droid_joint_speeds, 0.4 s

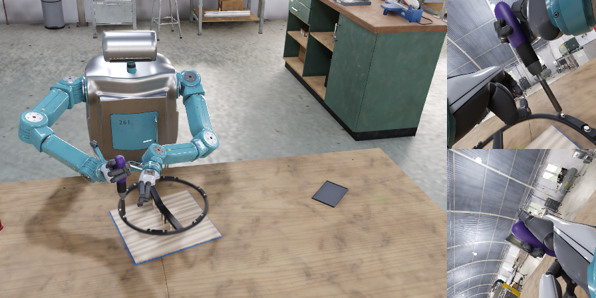R joints 106 30 -106 81 117 40 77, 728 -38 307, 24 88 40, 96 -29 6, 0, tips 67 95 78, 21 31 75, 5 27 63. L joints 75 7 -59 80 -9 -51 72, 745 -37 153, 65 -30 -70, -74 0 -68, 4, tips 18 -33 106, 18 -61 108, 6 -44 74. Torso joints 159. Base. Camera 1920 -113 1093, -82 24 -52, 25 97 5

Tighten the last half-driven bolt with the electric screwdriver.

[-0.04, -0.01, 0.00, -0.03, -0.05, 0.01, 0.03, 1.00, 0.000, 0.000, 0.000, 0.000, 0.000, 0.000, 0.000, 0.000, 0.000, 0.00, 0.00, 0.00, 0.00, 0.00, 0.00, 0.00, 0.96, 0.000, 0.000, 0.000, 0.000, 0.000, 0.000, 0.000, 0.000, 0.000, 0.000, 0.000, 0.000, 0.000]
